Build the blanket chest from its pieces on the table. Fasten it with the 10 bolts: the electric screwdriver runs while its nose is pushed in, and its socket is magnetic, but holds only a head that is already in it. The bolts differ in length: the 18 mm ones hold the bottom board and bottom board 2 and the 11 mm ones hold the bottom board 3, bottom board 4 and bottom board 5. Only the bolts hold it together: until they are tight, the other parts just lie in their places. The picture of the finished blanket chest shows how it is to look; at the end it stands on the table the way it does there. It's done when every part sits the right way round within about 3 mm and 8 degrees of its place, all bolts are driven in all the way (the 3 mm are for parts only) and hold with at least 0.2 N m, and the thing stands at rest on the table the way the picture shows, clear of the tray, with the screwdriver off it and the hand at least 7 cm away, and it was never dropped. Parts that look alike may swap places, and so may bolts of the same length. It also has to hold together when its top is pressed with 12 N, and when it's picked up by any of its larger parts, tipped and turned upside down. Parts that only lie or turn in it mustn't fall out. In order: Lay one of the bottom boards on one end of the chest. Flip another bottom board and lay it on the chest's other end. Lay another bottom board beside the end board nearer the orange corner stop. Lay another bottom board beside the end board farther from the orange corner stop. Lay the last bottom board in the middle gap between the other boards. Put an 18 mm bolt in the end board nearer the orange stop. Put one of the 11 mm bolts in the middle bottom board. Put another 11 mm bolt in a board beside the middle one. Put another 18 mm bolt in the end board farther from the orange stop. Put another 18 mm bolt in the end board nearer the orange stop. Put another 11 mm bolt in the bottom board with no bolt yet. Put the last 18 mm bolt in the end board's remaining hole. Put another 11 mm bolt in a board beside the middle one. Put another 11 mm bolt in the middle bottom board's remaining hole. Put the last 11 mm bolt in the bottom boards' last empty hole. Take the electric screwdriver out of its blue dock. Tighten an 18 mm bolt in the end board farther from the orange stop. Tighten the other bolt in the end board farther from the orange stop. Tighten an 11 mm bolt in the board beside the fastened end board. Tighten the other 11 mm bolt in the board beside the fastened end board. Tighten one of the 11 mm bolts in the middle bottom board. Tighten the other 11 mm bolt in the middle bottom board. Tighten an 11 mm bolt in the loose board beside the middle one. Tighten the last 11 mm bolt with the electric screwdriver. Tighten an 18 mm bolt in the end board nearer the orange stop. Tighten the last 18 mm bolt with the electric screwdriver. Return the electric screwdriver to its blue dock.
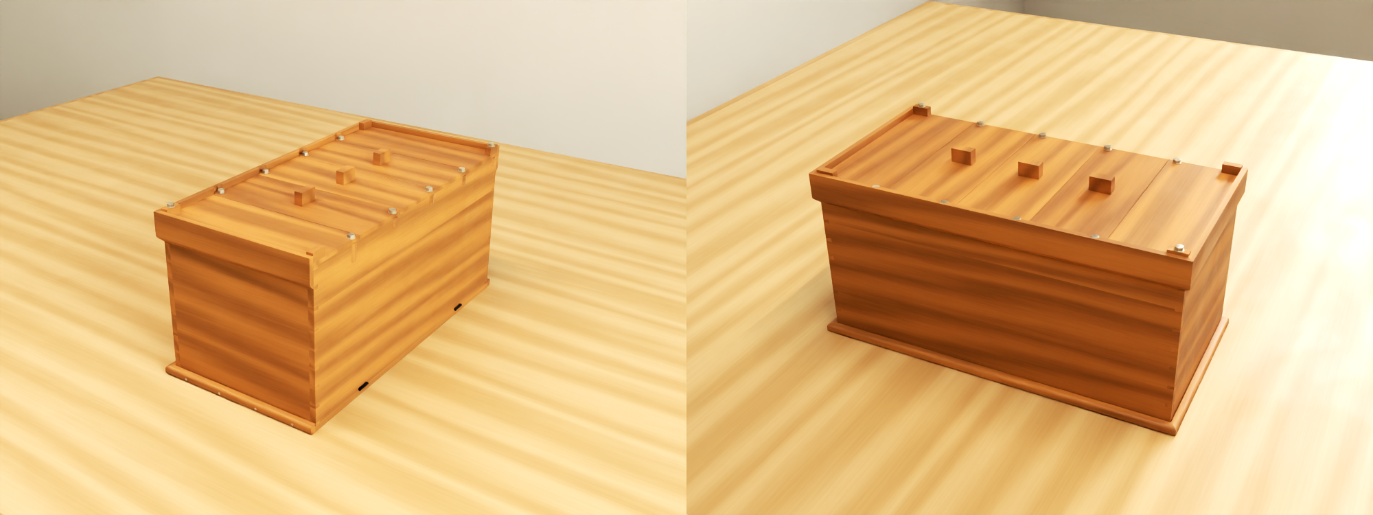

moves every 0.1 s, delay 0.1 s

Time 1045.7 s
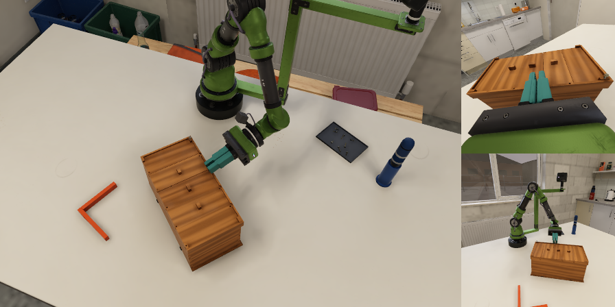C555 R485708385419526447445500584006e509628452

hold
R499500499
R499500500
R499500501
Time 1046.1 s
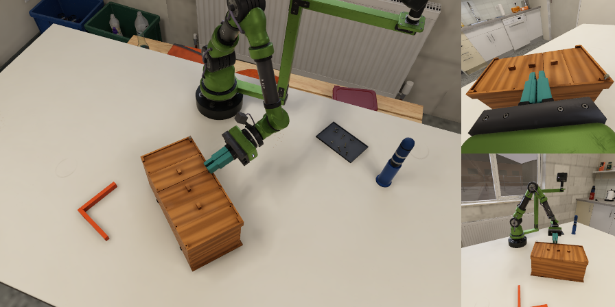C555 R485708385419526447445500584006e509628452

R500500502
R502500501
hold
R501500499
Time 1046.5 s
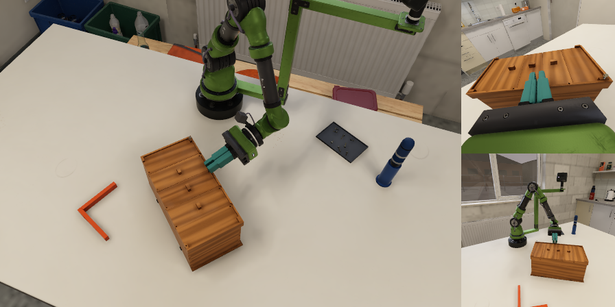C555 R485708386419526447445500584006e509628452

R501500498
R500500498
hold
R499501499
R499501500
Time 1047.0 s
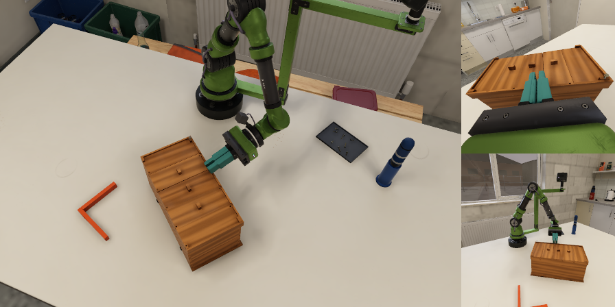C555 R485708385419526448446500584006e509628452

hold
hold
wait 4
R501501501
hold
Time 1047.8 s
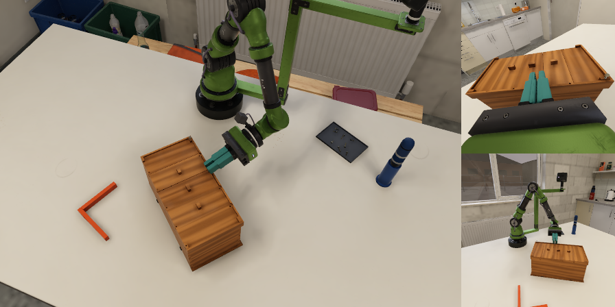C555 R485708385419526447445500584006e509628452

hold
R500500501
R499500500
hold
R500501499
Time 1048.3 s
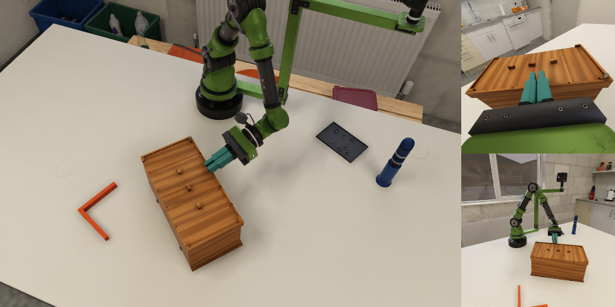C555 R485708386419526447445500584006e509628452

hold
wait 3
R500501501
hold
hold
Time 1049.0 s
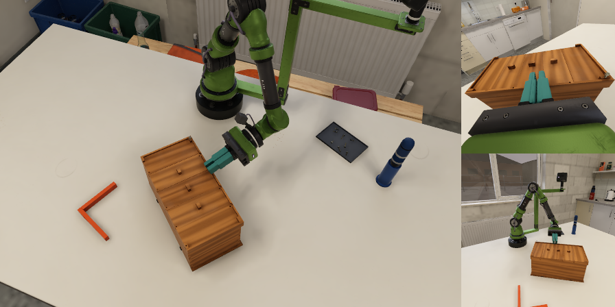C555 R485709385419526447445500584006e509628451

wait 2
R500500500501500500515
R500500500501500500514
R500500500500500500500
hold
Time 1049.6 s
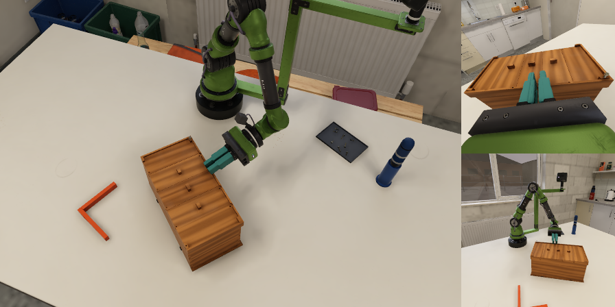C555 R485708386419526447445500584017e509628451

hold
hold
hold
hold
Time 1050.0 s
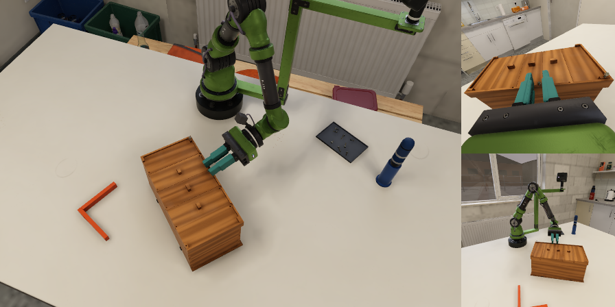C555 R485708386419526447445500584020e509628451

hold
hold
hold
hold
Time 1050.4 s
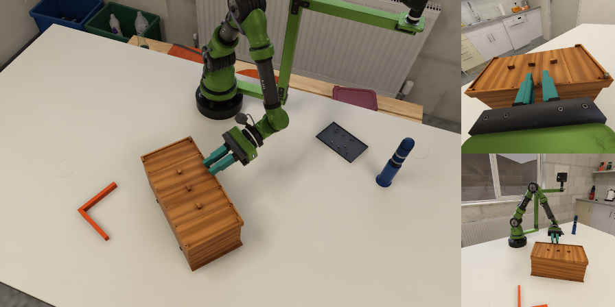C555 R485708386419526447445500584020e509628451

hold
hold
hold
hold
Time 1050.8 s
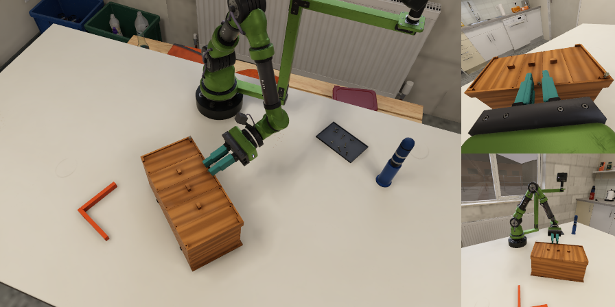C555 R485708386419526447445500584020e509628451

hold
hold
hold
hold
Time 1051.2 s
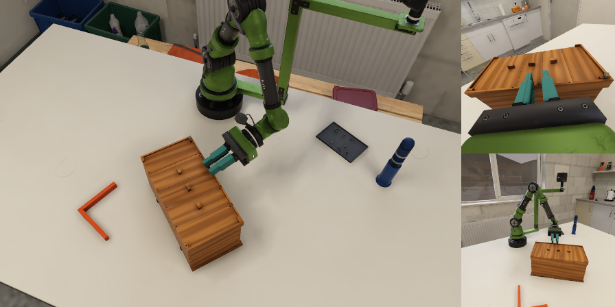C555 R485708386419526447445500584020e509628451

hold
hold
hold
hold
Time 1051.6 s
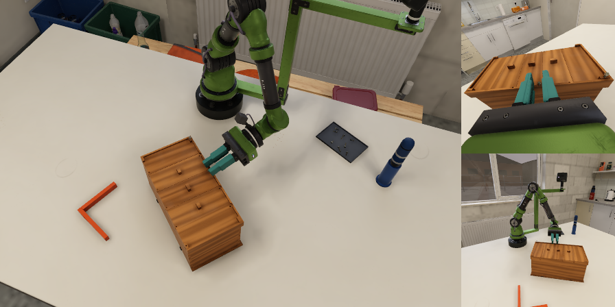C555 R485708386419526447445500584020e509628451

hold
hold
hold
hold
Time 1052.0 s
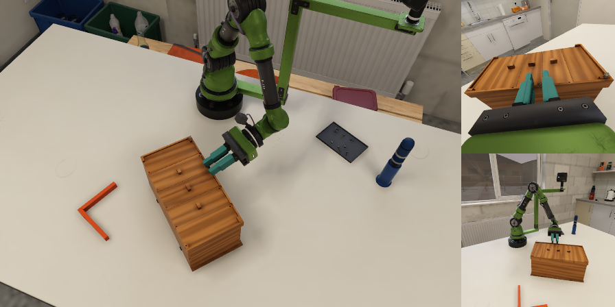C555 R485708386419526447445500584020e509628451

hold
hold
R500499500
R500498500
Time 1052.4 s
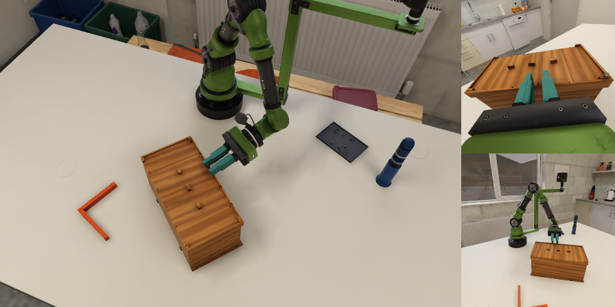C555 R485708386419526447445500584020e509628451

R501496500
R503493501501500499500
R507493504502500498500
R515497509504500496500
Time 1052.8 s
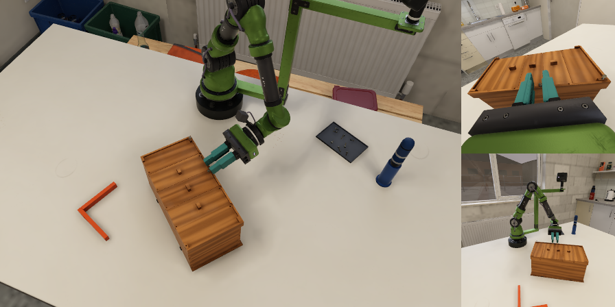C555 R486706386419527447445499584020e508627453

R525503513506499493490
R534509518508499490500
R540514521510499488500
R544516523512499487500
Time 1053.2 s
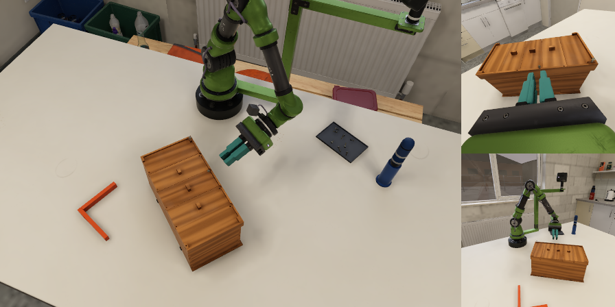C555 R498708393424542450444497583010e508625458

R545517524512499486500
R546517525512499486500
R546517525512499486500
R547517525512498486500
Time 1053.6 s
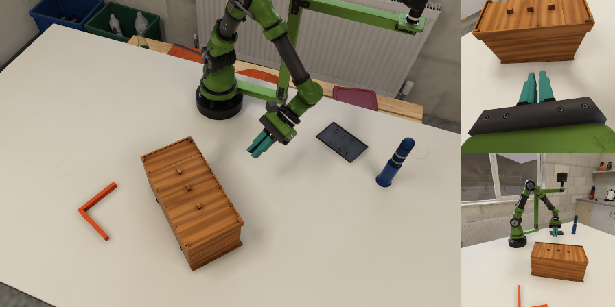C555 R518716404436565459442494581010e509625460

R547517525511498486500
R547517525511498486500
R547516525512498486500e504505490
R547516526512498486500
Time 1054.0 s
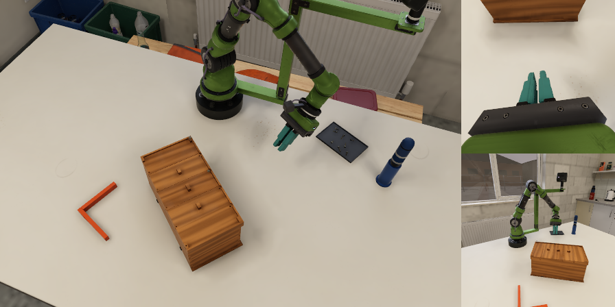C555 R539723415452583470438493578010e512626459

R547517525511498485500
R547517525510497485500
R548516525510497485500
R548515526511498485500
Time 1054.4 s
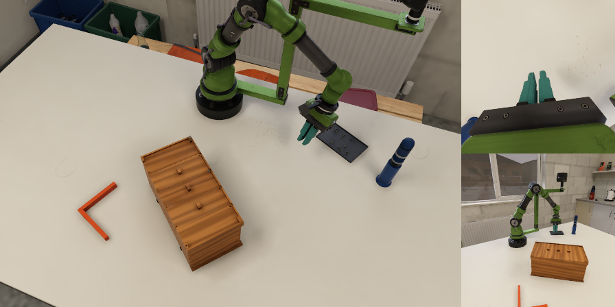C555 R559730427473595483433494574010e515629454

R547515526511498485500
R546515524510497486500
R542515522509497487500
R534515516507498488500
